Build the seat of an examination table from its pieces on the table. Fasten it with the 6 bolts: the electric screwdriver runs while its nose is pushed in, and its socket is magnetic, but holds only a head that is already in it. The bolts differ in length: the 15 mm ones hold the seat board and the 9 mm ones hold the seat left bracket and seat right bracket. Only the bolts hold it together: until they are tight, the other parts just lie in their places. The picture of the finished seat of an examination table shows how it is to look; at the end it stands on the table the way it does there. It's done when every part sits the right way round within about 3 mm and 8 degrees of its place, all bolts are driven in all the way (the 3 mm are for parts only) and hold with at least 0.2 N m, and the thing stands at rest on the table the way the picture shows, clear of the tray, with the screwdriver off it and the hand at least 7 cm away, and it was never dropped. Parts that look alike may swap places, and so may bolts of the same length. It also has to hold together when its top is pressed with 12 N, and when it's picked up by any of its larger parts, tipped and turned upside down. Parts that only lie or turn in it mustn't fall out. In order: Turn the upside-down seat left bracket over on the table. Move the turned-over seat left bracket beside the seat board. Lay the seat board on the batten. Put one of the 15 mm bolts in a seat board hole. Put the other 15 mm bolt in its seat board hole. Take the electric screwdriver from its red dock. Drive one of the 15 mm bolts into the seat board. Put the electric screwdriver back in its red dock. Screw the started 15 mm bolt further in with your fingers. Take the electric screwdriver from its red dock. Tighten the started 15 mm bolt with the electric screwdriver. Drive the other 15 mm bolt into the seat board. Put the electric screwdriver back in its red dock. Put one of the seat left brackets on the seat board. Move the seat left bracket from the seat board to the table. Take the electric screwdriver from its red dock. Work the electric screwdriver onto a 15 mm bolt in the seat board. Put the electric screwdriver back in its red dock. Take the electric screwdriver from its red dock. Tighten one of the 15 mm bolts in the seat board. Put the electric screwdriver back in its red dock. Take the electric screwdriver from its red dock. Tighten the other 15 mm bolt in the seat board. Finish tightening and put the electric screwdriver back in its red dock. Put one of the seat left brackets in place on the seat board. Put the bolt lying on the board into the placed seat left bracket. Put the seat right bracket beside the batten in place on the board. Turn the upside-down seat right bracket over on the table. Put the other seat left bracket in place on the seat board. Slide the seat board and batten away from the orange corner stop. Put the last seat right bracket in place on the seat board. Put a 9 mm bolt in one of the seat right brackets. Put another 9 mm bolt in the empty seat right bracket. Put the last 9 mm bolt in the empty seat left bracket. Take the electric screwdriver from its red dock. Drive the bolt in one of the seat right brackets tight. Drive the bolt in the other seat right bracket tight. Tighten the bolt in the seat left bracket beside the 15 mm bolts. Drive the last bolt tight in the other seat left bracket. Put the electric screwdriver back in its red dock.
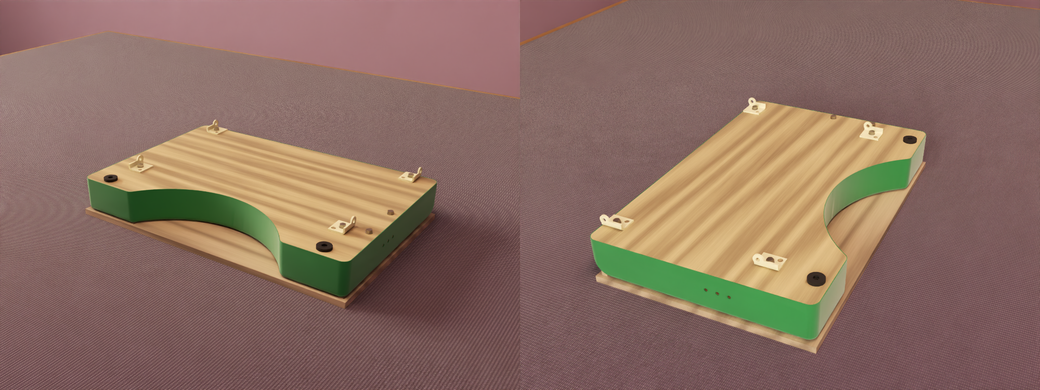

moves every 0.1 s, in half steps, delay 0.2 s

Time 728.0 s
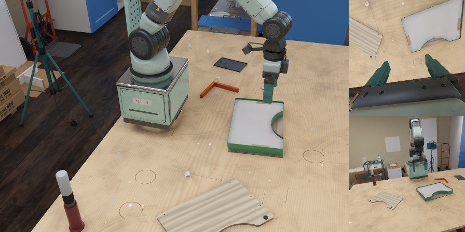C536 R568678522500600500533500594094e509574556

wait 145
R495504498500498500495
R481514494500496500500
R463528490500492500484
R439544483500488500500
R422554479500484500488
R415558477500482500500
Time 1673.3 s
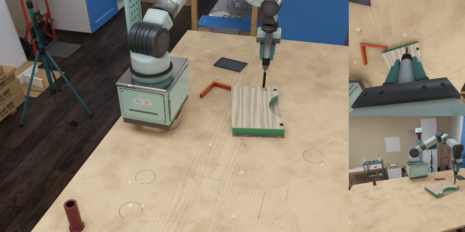C536 R586701626500600501598500479032e514611647

hold
R500500500
hold
hold
hold
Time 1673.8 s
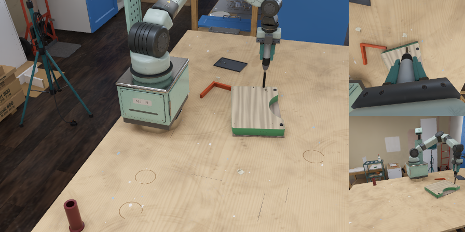C536 R586701626500600501598500479032e514611647

hold
hold
hold
hold
hold
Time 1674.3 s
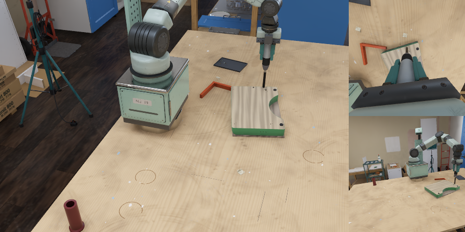C536 R586701626500600501598500479032e514611647

hold
hold
hold
hold
hold
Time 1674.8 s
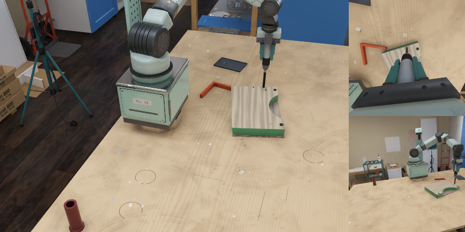C536 R586701626500600501598500479032e514611647

hold
hold
hold
hold
R499500498
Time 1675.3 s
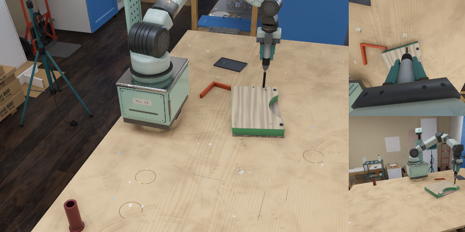C536 R586701626500600501598500479032e514611647

hold
hold
R500498500
hold
hold
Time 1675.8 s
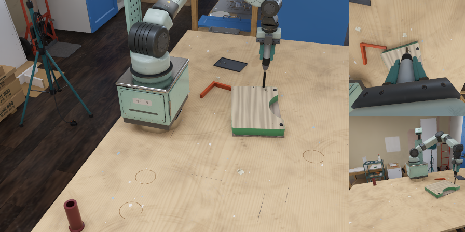C536 R586701626500600501598500479032e514611647

hold
hold
hold
hold
hold
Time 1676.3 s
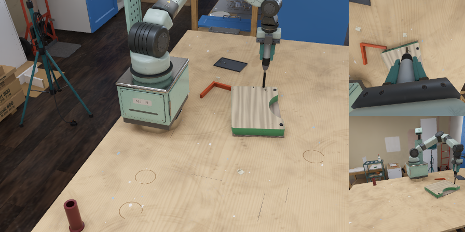C536 R586701626500600501598500479032e514611647

hold
hold
hold
hold
hold
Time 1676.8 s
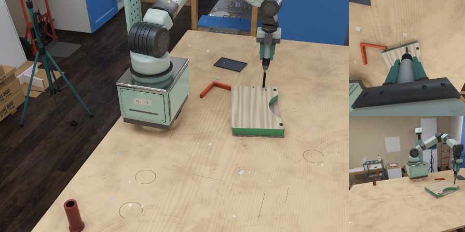C536 R586701626500600501598500479032e514611647

hold
hold
hold
hold
hold
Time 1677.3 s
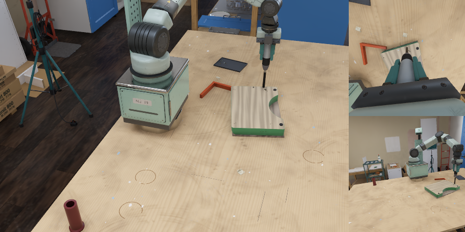C536 R586701626500600501598500479032e514611647

hold
hold
hold
hold
hold
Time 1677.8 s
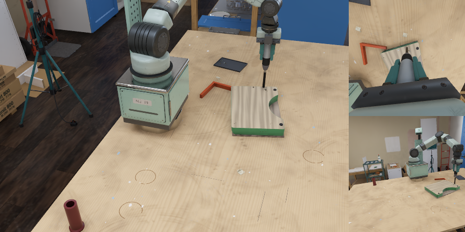C536 R586701626500600501598500479032e514611647

hold
hold
hold
hold
hold
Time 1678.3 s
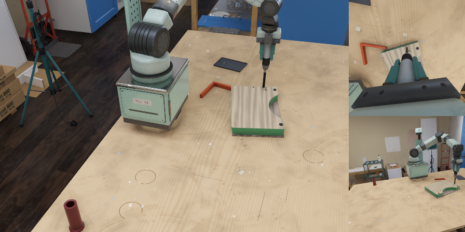C536 R586701626500600501598500479032e514611647

hold
hold
hold
hold
hold
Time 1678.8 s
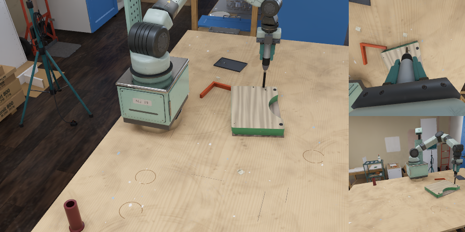C536 R586701626500600501598500479032e514611647

hold
hold
hold
hold
hold
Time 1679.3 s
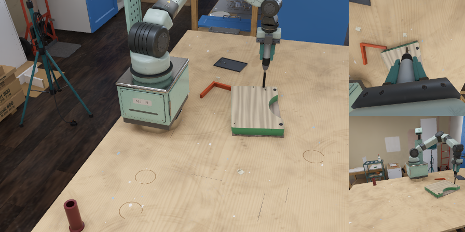C536 R586701626500600501598500479032e514611647

hold
hold
hold
hold
hold
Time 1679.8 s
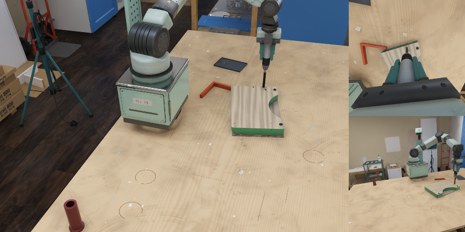C536 R586701626500600501598500479032e514611647

hold
hold
hold
hold
hold
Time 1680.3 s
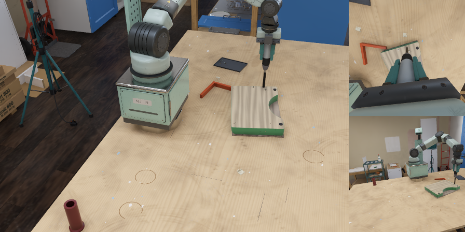C536 R586701626500600501598500479032e514611647

hold
hold
hold
hold
hold
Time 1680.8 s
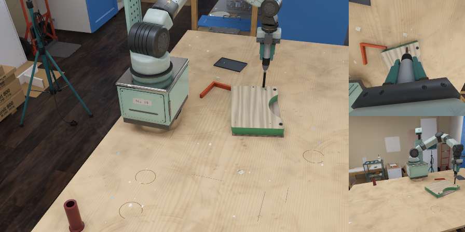C536 R586701626500600501598500479032e514611647

hold
hold
hold
hold
hold
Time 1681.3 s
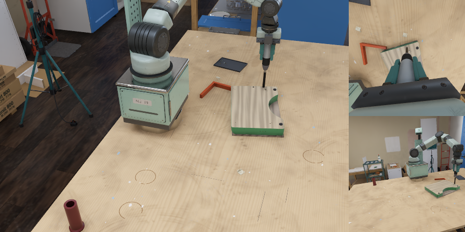C536 R586701626500600501598500479032e514611647

hold
hold
hold
hold
hold
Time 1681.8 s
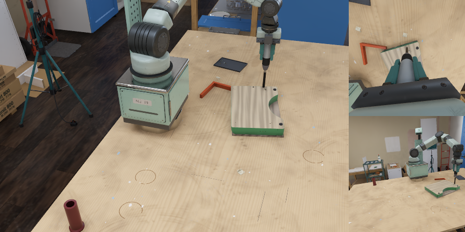C536 R586701626500600501598500479032e514611647

hold
hold
hold
hold
hold
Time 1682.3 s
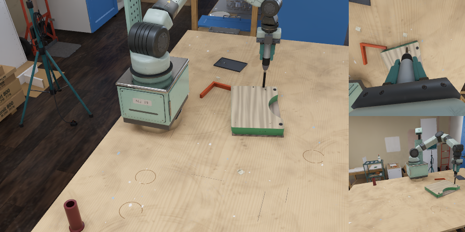C536 R586701626500600501598500479032e514611647

hold
hold
hold
hold
hold
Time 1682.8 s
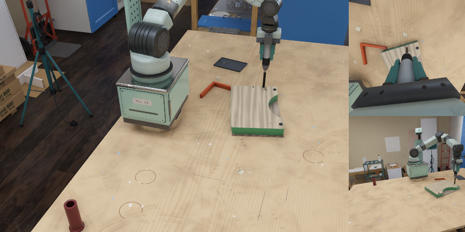C536 R586701626500600501598500479032e514611647

hold
hold
hold
hold
hold
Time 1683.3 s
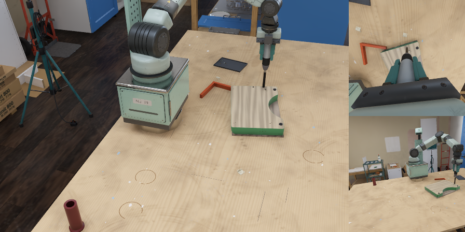C536 R586701626500600501598500479032e514611647

hold
hold
hold
hold
hold
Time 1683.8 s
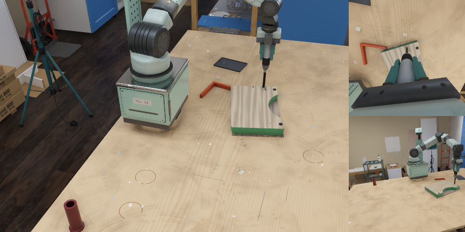C536 R586701626500600501598500479032e514611647

hold
hold
hold
hold
hold
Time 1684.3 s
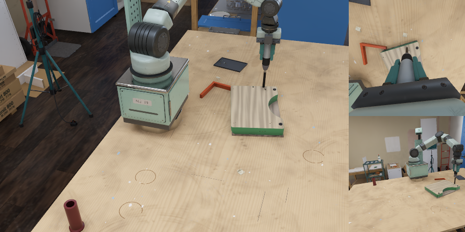C536 R586701626500600501598500479032e514611647

hold
hold
hold
hold
hold
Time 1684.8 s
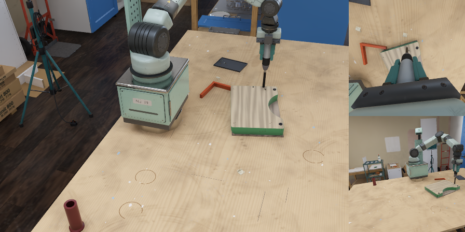C536 R586701626500600501598500479032e514611647

hold
hold
hold
hold
hold
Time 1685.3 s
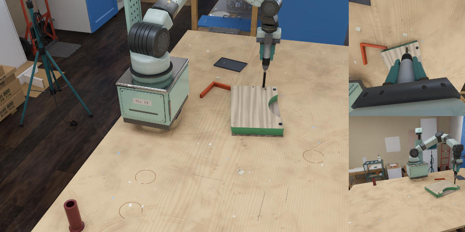C536 R586701626500600501598500479032e514611647

hold
hold
hold
hold
hold
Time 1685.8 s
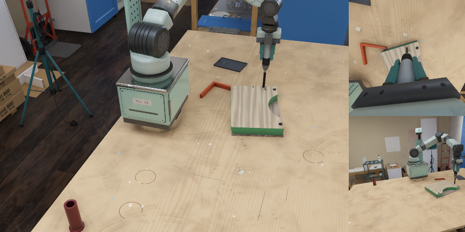C536 R586701626500600501598500479032e514611647

hold
hold
hold
hold
hold
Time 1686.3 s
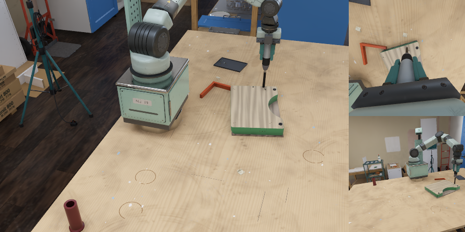C536 R586701626500600501598500479032e514611647

hold
hold
hold
hold
hold
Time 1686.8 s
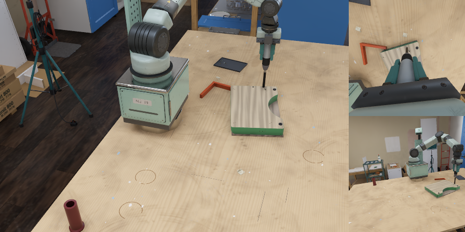C536 R586701626500600501598500479032e514611647

hold
hold
hold
hold
R500496500
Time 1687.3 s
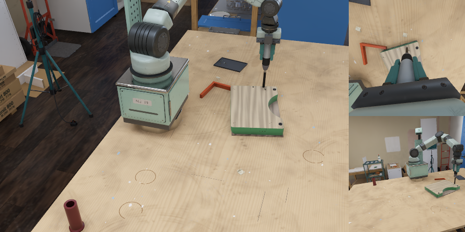C536 R586701626500600501598500479032e514611647

R500490500
R500482500
R500478500
R500484500
R500490500
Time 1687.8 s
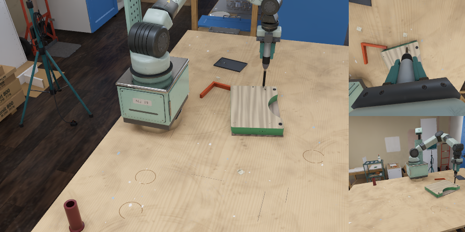C536 R586699626500600501598500479032e513610647

hold
R500498500
hold
hold
hold
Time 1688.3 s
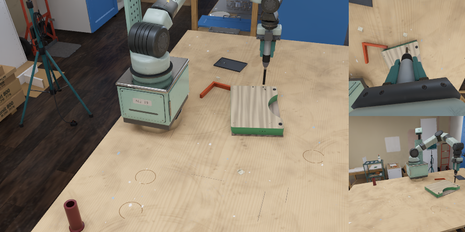C536 R586698626500600501598500479032e513609647

hold
hold
hold
hold
hold
